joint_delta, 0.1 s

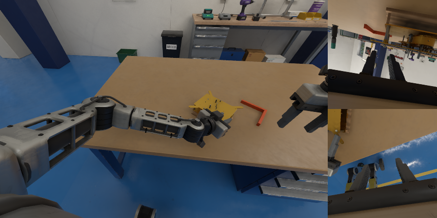R joints 87 64 -78 107 92 -100 43, 420 -300 212, 0 0 -100, 0 -100 0, 60. L joints 62 11 -97 89 -12 -39 -95, 510 -150 103, 70 -64 -31, 68 74 1, 29. Torso joints 380. Base. Head 14 45. Camera 119 19 495, 69 17 -71, 24 -97 0

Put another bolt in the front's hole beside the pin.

L530529499567538467484505
